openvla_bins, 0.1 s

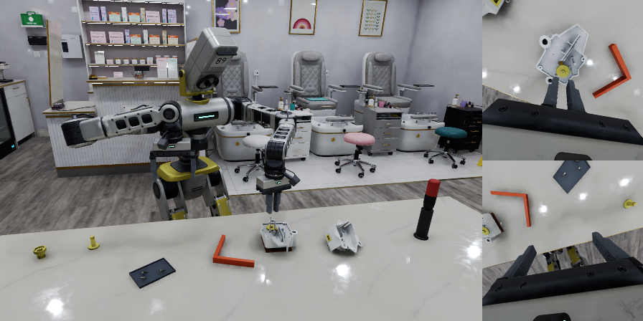R -216 50 1001, -2 94 34, -99 3 -13, 110. L 107 164 1055, -2 94 34, -88 15 -45, 17. Base. Camera 645, 1 -94 -34

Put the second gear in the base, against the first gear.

128 128 128 128 128 128 254 130 125 133 128 128 128 39 128 128 128
